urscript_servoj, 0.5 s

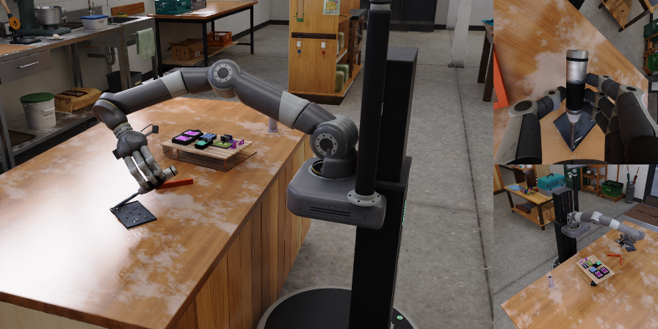R joints 9 64 40 55 -59 133 -144, 598 158 85, -65 20 -73, -30 82 49, 27, tips 0 -27 175, 30 24 177, 0 23 177, -30 23 177. Torso joints 609. Base. Camera -206 1396 751, 34 -86 -39, -93 -36 -2
servoj([0.1617, 1.1091, 0.6964, 0.9622, -1.0271, 2.3282, -2.5194])
rq_move(209)
set_thumb([0.000, -0.027, 0.175])
set_index([0.030, 0.024, 0.177])
set_middle([0.000, 0.023, 0.177])
set_ring([-0.030, 0.023, 0.177])
set_torso([0.609])
set_base([0.000, 0.000, 0.0000])

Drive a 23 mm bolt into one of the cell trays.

servoj([0.2213, 1.0776, 0.7411, 1.0635, -0.9406, 2.1662, -2.4352])
rq_move(234)
set_thumb([0.000, -0.002, 0.165])
set_index([0.030, 0.010, 0.172])
set_middle([0.000, 0.009, 0.173])
set_ring([-0.030, 0.008, 0.171])
set_base([0.000, 0.000, -0.0003])
